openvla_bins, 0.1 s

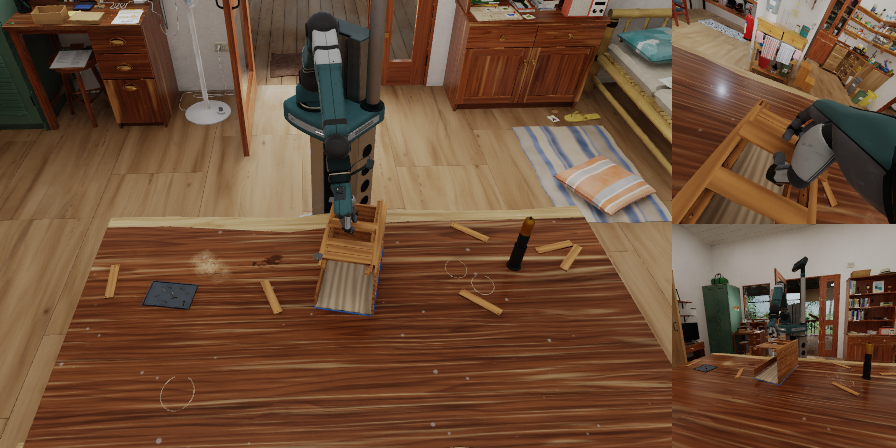R 50 12 1502, 29 74 61, -22 67 -71, 13, tips 17 26 107, 18 63 108, 6 45 63. Base. Camera 1282, 1 -73 -69

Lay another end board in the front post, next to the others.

128 128 128 128 128 128 0 128 128 128 128 128 128 128 128 128 128 128 128
